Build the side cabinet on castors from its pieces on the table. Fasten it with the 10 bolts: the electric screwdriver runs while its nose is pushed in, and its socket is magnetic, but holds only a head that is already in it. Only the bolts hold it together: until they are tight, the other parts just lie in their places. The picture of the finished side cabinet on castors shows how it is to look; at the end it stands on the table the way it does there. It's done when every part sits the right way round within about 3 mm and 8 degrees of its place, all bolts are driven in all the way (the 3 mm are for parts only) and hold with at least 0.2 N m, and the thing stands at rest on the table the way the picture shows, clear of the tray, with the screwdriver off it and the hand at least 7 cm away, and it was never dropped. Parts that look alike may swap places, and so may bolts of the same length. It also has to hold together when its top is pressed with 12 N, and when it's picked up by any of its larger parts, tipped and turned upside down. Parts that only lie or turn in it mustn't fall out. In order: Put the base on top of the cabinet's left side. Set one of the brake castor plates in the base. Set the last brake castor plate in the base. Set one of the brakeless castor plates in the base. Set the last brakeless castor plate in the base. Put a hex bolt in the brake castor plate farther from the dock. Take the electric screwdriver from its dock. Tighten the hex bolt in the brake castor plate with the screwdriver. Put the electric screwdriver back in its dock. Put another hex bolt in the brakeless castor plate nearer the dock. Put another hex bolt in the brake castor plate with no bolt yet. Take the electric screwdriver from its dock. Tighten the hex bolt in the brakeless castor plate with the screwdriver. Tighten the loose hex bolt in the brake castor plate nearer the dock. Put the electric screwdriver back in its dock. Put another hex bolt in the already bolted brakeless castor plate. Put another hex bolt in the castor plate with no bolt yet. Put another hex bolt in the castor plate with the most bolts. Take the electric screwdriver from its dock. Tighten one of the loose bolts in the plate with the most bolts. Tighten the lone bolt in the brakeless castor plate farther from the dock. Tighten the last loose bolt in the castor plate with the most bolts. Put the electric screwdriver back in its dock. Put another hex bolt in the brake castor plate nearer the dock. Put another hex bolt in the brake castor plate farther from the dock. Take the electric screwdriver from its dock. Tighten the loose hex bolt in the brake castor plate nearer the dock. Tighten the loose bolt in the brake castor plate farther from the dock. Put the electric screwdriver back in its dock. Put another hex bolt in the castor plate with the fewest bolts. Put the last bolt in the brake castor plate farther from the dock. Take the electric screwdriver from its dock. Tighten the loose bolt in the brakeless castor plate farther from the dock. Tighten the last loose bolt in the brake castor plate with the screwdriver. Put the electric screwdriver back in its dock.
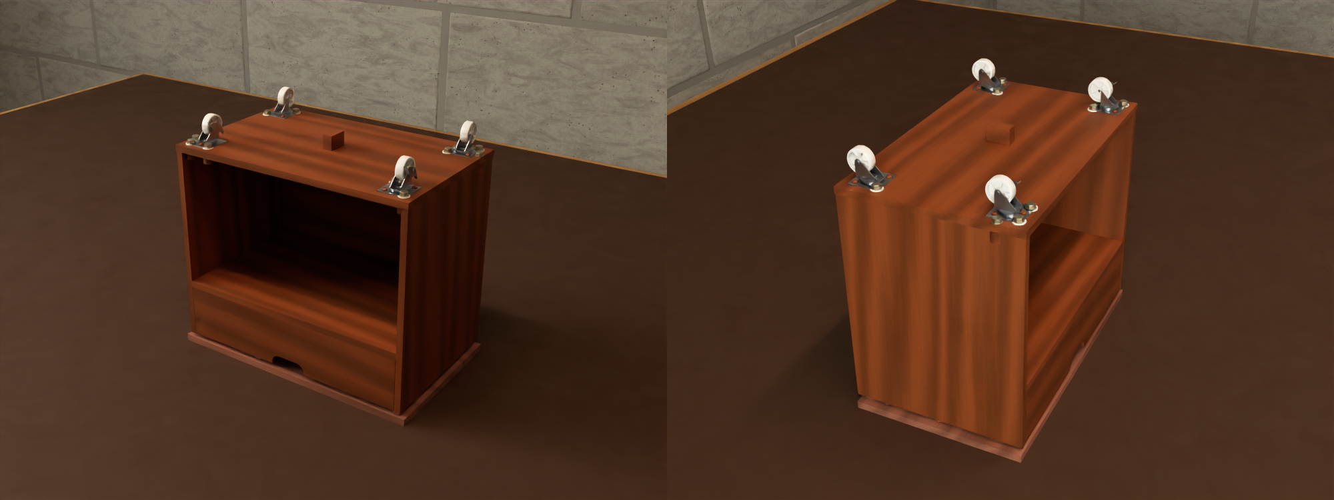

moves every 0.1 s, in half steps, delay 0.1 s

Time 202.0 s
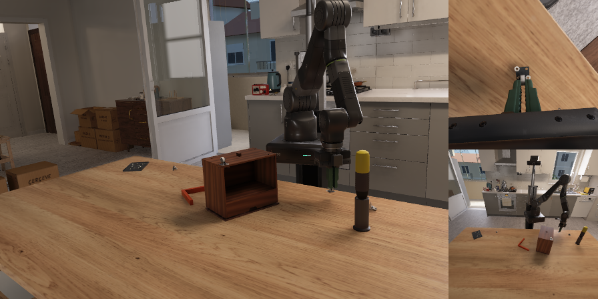C512 R585608559500600500599500512006e595464592

R482468504500536500500
R481468505500538500500
R481470505500538500500
R481472505500536500500
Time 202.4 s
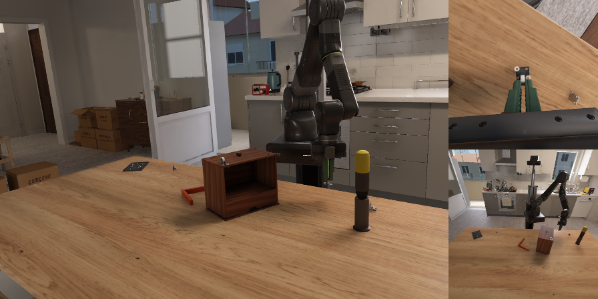C512 R581601560500600500599500483006e591459597

R479472504499536502500
R476472504499536502500
R475472506500536500500
R475472506500538500500
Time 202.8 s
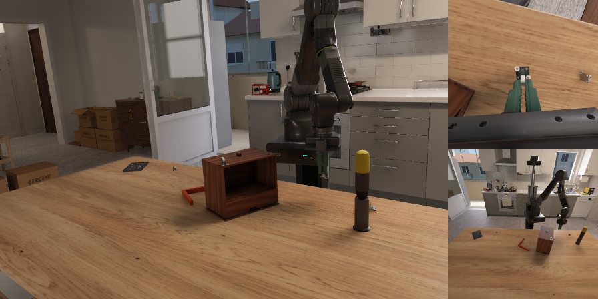C512 R577595560500600500590500457006e588455602

R475472506500538500500
R475474506500536500500
R475476506502536501500
R474474505500536503500
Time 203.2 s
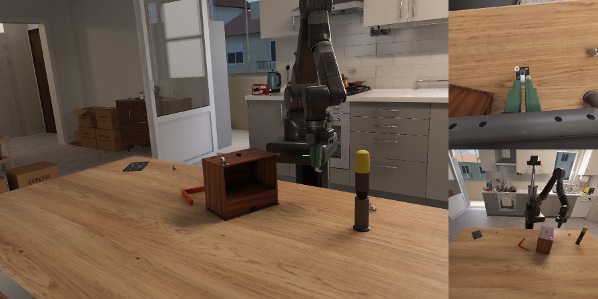C512 R572589561500600500574500433006e584451607

R472476506499536502500
R474476508500536500500
R472476506500538500500
R472476506500538500500
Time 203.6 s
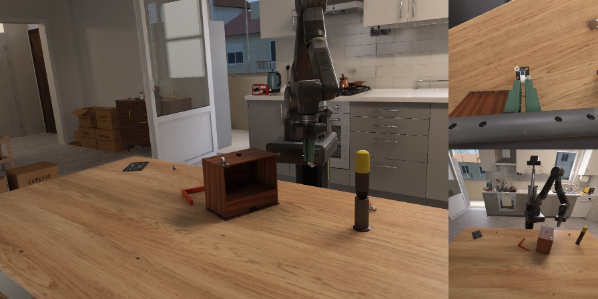C512 R566584562499600500553500415006e581449611

R472476506500536500500
R472478506500536500500
R472478506499536502500
R472478506499536502500
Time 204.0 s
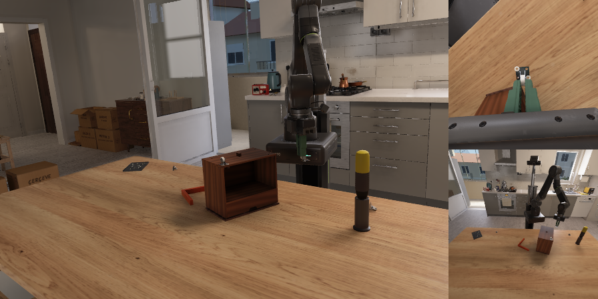C512 R560579563500600500526500404006e578447615

R472478506500538500500
R472480504500538500500
R471480505502536501500
R471480505502536501500
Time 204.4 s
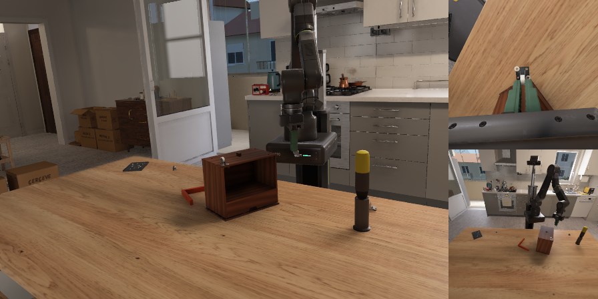C512 R554574564500600500498500400006e575445618

R469480507500536500500
R471480508499536502500
R471480508500536500500
R471482505500536500500
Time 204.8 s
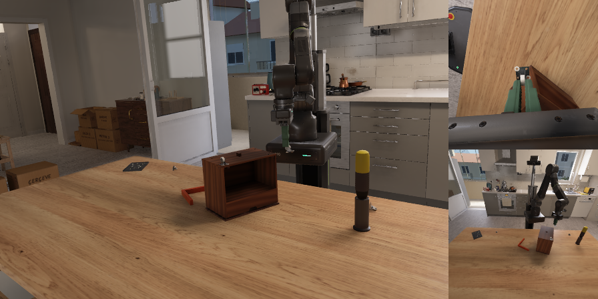C512 R547570565500600501470501405006e573444621

R468482505500538500500
R469482507502538501500
R469482507500536503500
R469484507499536502500
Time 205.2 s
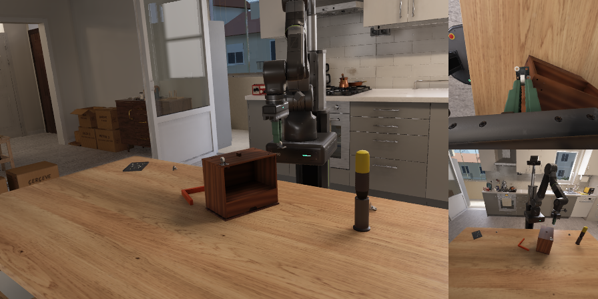C512 R540566565500600501444501417006e570443623

R468486505500536500500
R469488507500534500500
R472492506500532500500
R478500506500526500500
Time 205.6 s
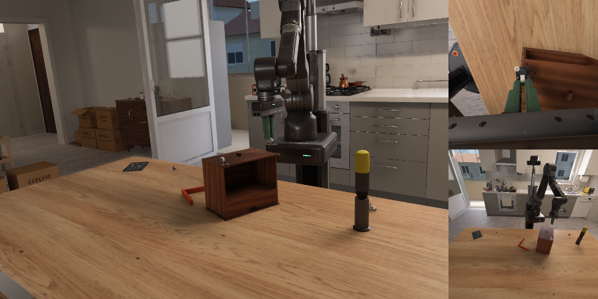C512 R533563566501600501424501435006e568443625

R482508504502520501500
R490516503500512503500
R499520502
R502512501
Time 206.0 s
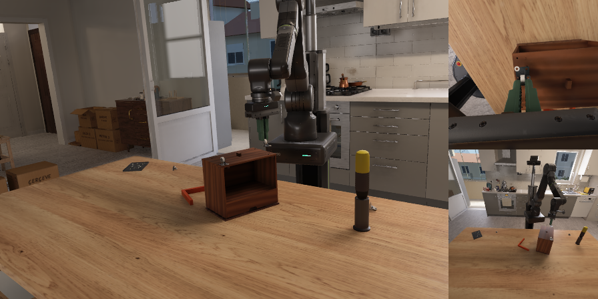C512 R529565567500600501415501448006e566444623

R502504501
R500500503
hold
hold
hold
